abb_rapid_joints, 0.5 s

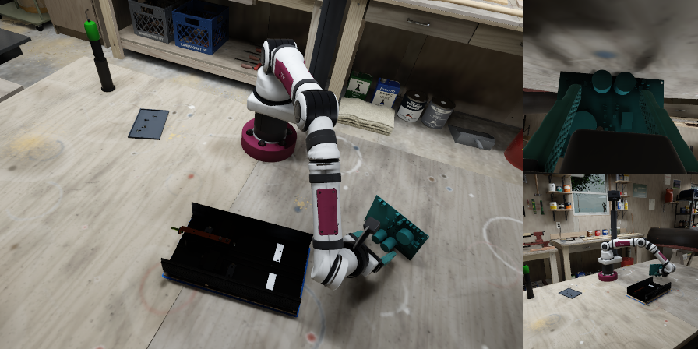R joints -31 76 60 16 105 5, 257 369 795, -75 43 -50, -50 -87 0, 61. Camera 760 214 1432, -67 -20 -72, -36 93 8
MoveAbsJ [-31.0,75.6,60.3,16.3,104.8,4.8], vmax, fine, tool0;
g_MoveTo 61.2;

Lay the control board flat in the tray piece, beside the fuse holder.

MoveAbsJ [-32.5,75.0,64.9,20.3,99.9,4.9], vmax, fine, tool0;
